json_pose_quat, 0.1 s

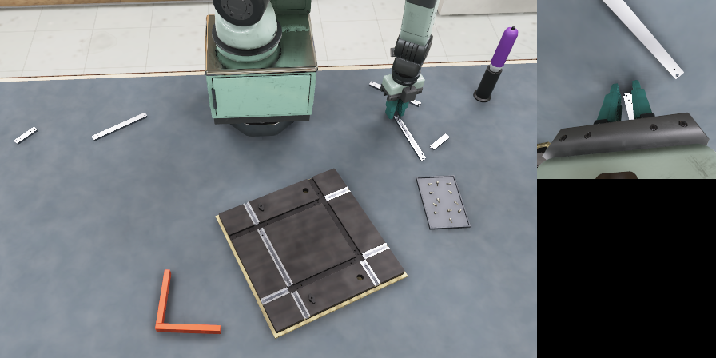R 37 361 18, 1 0 -100, -27 96 0, 22. Camera 1001 -31 1071, -58 3 -81, 5 100 0
{"arm": {"position": [0.037, 0.361, 0.018], "rotation": [0.003, -0.139, 0.990, 0.001], "gripper": 0.022}}

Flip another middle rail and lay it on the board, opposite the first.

{"arm": {"position": [0.037, 0.360, 0.017], "gripper": 0.028}}
